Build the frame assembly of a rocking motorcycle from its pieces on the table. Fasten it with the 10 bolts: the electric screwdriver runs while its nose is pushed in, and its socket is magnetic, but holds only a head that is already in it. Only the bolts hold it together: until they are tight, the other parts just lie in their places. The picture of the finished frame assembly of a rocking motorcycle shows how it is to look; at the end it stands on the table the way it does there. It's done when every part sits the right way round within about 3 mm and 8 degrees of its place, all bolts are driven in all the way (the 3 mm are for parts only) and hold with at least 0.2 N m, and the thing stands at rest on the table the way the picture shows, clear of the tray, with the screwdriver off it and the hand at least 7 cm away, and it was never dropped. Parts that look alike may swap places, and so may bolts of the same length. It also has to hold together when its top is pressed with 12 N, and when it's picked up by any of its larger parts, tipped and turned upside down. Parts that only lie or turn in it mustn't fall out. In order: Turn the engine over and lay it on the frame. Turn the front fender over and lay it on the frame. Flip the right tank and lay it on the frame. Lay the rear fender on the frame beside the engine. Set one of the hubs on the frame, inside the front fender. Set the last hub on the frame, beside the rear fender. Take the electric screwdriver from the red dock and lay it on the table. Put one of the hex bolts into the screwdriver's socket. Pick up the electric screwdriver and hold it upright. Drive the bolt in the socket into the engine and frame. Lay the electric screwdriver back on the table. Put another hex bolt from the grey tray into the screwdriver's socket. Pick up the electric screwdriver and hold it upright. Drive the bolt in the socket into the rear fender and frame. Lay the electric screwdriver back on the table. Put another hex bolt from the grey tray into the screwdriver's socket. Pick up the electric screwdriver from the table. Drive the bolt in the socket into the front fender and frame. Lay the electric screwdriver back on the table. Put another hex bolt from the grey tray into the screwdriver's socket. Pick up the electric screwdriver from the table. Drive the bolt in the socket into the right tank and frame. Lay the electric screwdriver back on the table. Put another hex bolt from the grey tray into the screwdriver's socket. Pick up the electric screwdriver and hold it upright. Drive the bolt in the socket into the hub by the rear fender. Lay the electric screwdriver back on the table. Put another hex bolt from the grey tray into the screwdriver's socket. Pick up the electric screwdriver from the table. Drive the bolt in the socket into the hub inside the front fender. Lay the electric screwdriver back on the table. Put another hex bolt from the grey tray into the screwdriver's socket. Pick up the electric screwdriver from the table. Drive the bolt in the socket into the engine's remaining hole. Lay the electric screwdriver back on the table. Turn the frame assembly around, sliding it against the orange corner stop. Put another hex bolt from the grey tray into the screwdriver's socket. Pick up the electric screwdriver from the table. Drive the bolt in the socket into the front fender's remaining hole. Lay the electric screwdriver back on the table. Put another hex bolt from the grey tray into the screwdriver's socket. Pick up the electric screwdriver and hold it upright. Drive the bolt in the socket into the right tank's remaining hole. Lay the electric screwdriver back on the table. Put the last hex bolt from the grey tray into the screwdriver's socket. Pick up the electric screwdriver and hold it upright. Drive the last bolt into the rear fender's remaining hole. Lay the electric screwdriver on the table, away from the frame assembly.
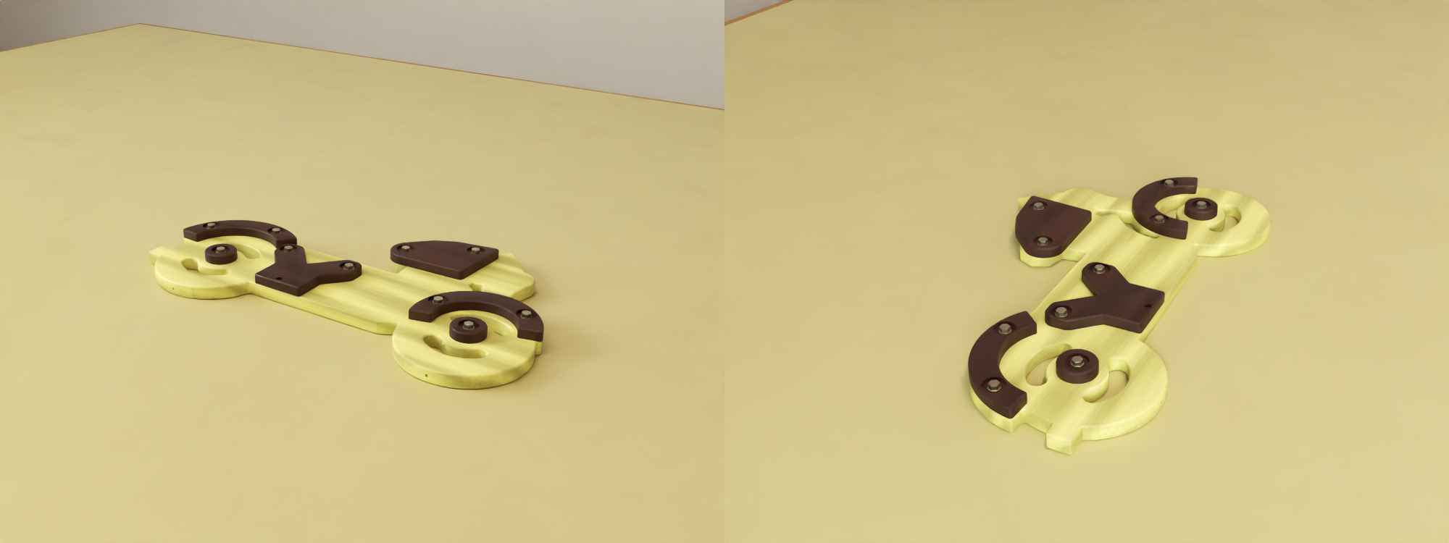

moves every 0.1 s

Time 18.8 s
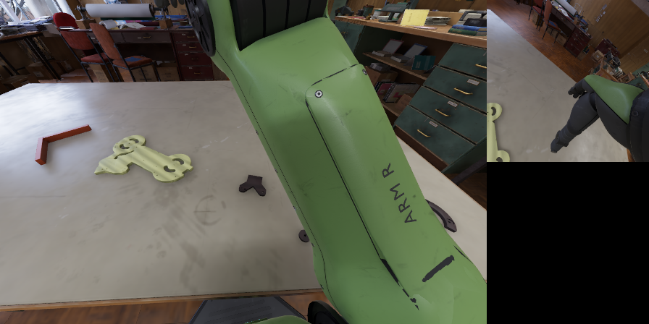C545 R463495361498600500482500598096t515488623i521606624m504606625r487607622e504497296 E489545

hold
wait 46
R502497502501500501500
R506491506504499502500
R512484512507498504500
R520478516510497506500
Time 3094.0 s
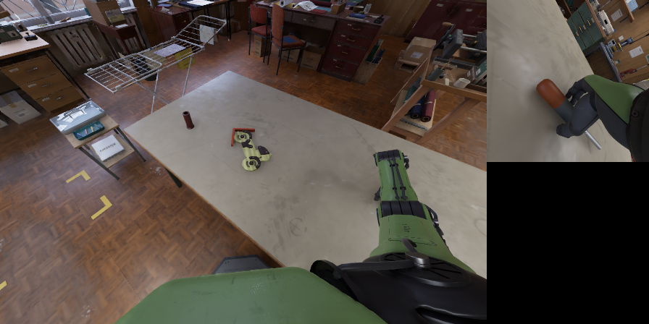C554 R656662322490596472594500466057t515513625i524590625m507580625r490541566e601599281 E495554

Ri500490500
Ri500492499
Ri500494499
Ri500498500
R500499500i500500501
R500492500499500499500i500501501
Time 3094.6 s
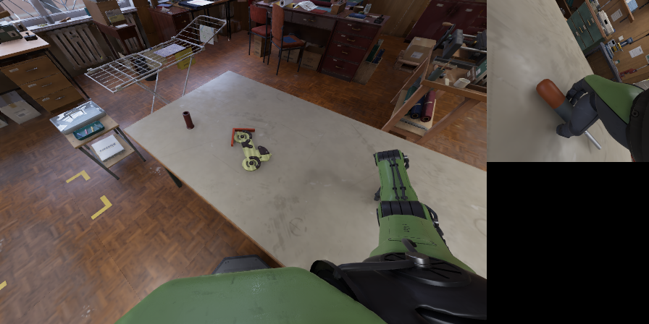C554 R656662322491596472594499466052t515513625i524579625m506580625r490541566e601599281 E495554

R500483500498501499500i500501500
R500471501497503500500
R500461501497505500500
R501454501497506501500
R501453500497507502500
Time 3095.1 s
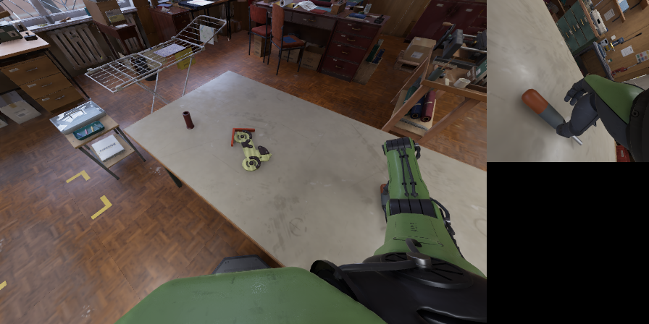C554 R657646322489594468592497461052t515513625i524580625m506580625r490541566e604594281 E495554

R501462500497505504500
R500474499497501507500
R500484500496497508500
R501489500497495509500
R500494500498496506500
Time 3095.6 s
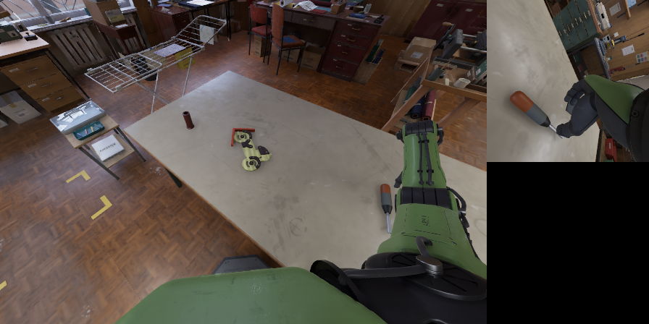C554 R657633322480591464591504460052t515513625i524580625m506580625r490541566e606587285 E495554

hold
hold
R500500500
hold
hold
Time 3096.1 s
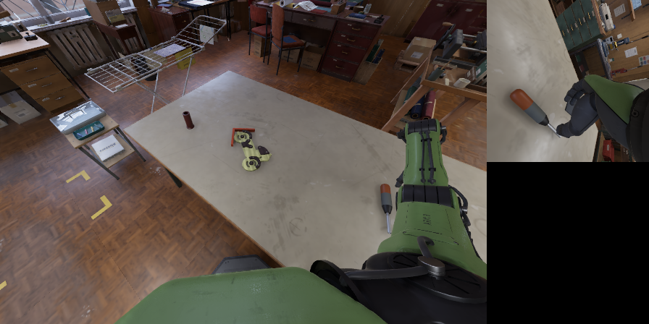C554 R657632322477590462592507462052t515513625i524580625m506580625r490541566e606587286 E495554

hold
hold
hold
hold
hold
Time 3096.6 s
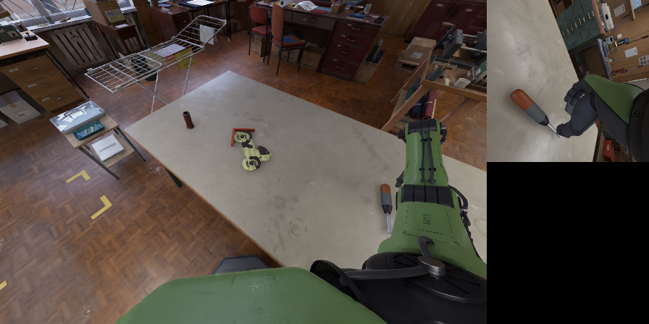C554 R657632322477590462592507462052t515513625i524580625m506580625r490541566e606587286 E495554

done
